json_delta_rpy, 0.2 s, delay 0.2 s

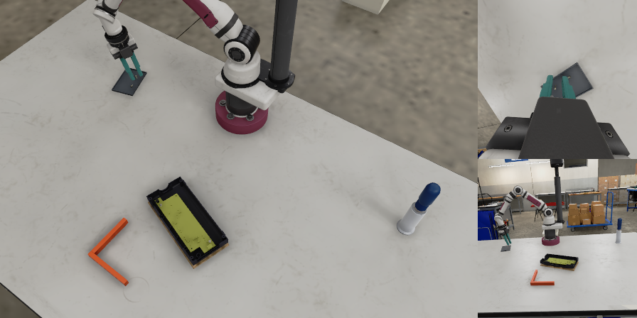R 90 -366 51, -6 17 -98, 90 -41 -12, 18. Camera 766 509 1086, -47 -32 -83, -56 83 0

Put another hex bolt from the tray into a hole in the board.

{"arm": {"position": {"x": -4.0, "y": -6.2, "z": -8.2}, "rotation": {"roll": -0.1, "pitch": -1.5, "yaw": -0.8}}}
